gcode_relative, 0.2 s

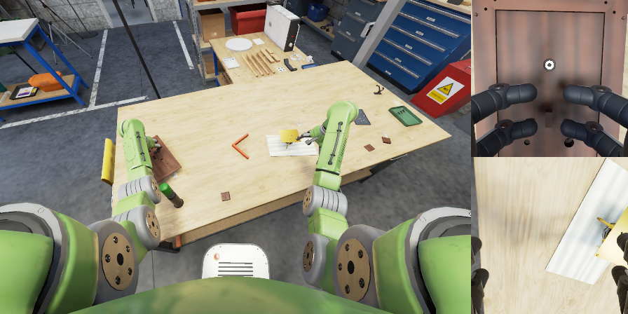R 563 -351 168, 14 0 -99, 86 50 12, 126, tips 18 -74 147, 18 74 147, -18 74 147, -18 -74 147. L 613 471 51, 20 16 -97, 65 -76 1, 21, tips 18 19 131, 18 -19 131, -18 -19 131, -18 19 131. Base. Camera 105 1 796, 54 0 -84, 1 -100 0

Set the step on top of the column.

T2 G91 G1 X-1.2 Y-0.5 Z-7.0 A0.0 B0.0 C0.3 S21.7
